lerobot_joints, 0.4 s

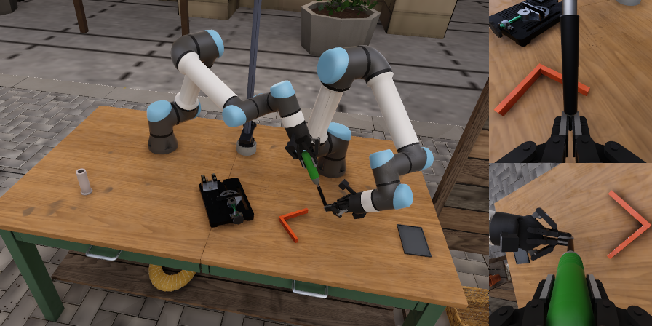R joints 52 28 78 136 83 -112, 415 293 278, 22 46 -86, -19 -84 -50, 33. L joints -32 15 112 81 66 22, 466 400 116, -34 -70 -63, -90 43 0, 4. Camera 1505 226 1048, -79 -12 -60, -18 98 3
{"right_j1.pos": 51.8, "right_j2.pos": 27.5, "right_j3.pos": 78.1, "right_j4.pos": 135.5, "right_j5.pos": 83.3, "right_j6.pos": -112.1, "right_grip.pos": 38, "left_j1.pos": -32.3, "left_j2.pos": 14.7, "left_j3.pos": 112.2, "left_j4.pos": 80.7, "left_j5.pos": 65.8, "left_j6.pos": 21.8, "left_grip.pos": 4}

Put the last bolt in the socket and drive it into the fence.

{"right_j1.pos": 51.8, "right_j2.pos": 27.9, "right_j3.pos": 78.2, "right_j4.pos": 135.9, "right_j5.pos": 83.6, "right_j6.pos": -113.1, "right_grip.pos": 28, "left_j1.pos": -32.4, "left_j2.pos": 14.5, "left_j3.pos": 112.2, "left_j4.pos": 80.1, "left_j5.pos": 65.6, "left_j6.pos": 21.6, "left_grip.pos": 0}
